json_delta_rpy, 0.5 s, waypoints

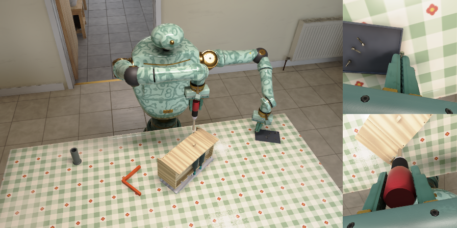R 423 86 368, 0 0 -100, 1 -100 0, 36. L 330 516 54, 0 -9 -100, -44 -90 8, 2. Base. Camera 1487 -243 1318, -73 14 -67, 18 98 1

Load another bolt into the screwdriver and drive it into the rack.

{"right": {"position": {"x": 44.5, "y": -32.1, "z": 75.2}, "rotation": {"roll": 0.0, "pitch": -0.1, "yaw": -0.1}, "grip": 0.00}, "left": {"position": {"x": 34.6, "y": -98.4, "z": 62.8}, "rotation": {"roll": -17.2, "pitch": -5.3, "yaw": -12.9}, "grip": 0.00}, "base": {"forward": 0.0, "left": 0.2, "turn_left": 0.0}}
